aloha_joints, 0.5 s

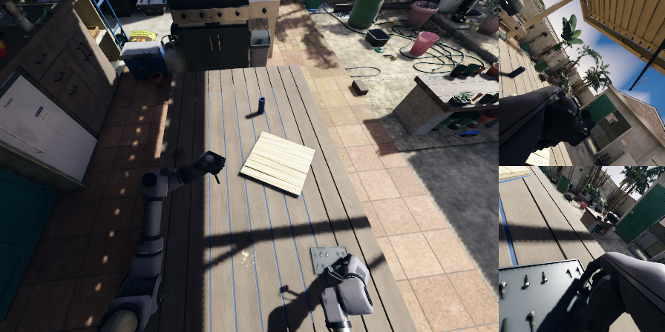R joints -39 6 116 -30 -58 67, 234 -370 760, 0 0 -100, 64 -77 0, 2, tips 15 34 108, 22 59 109, 5 44 74, -11 40 66, -27 38 59. L joints 17 11 96 103 -70 22, 516 73 1069, -35 -93 13, -94 34 -8, 0, tips 36 -61 104, 21 -36 71, 5 -35 70, -11 -31 64, -26 -32 58. Torso joints 561. Base. Head 0 60. Camera 227 0 1578, 50 0 -87, 0 -100 0
[0.292, 0.196, 1.671, 1.795, -1.225, 0.377, 0.00, 0.036, -0.061, 0.104, 0.021, -0.036, 0.071, 0.005, -0.035, 0.070, -0.011, -0.031, 0.064, -0.026, -0.032, 0.058, -0.674, 0.102, 2.027, -0.523, -1.010, 1.164, 0.02, 0.015, 0.034, 0.108, 0.022, 0.059, 0.109, 0.005, 0.044, 0.074, -0.011, 0.040, 0.066, -0.027, 0.038, 0.059, 0.561, 0.000, 0.000, 0.000, -0.002, 1.048]

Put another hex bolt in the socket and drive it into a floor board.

[0.293, 0.196, 1.674, 1.790, -1.226, 0.379, 0.00, 0.035, -0.064, 0.103, 0.021, -0.043, 0.056, 0.006, -0.043, 0.058, -0.011, -0.044, 0.054, -0.027, -0.041, 0.048, -0.677, 0.100, 2.023, -0.526, -1.006, 1.166, 0.00, 0.017, 0.041, 0.105, 0.022, 0.053, 0.106, 0.005, 0.044, 0.071, -0.011, 0.040, 0.063, -0.027, 0.038, 0.056, 0.561, 0.000, 0.000, 0.000, -0.002, 1.048]
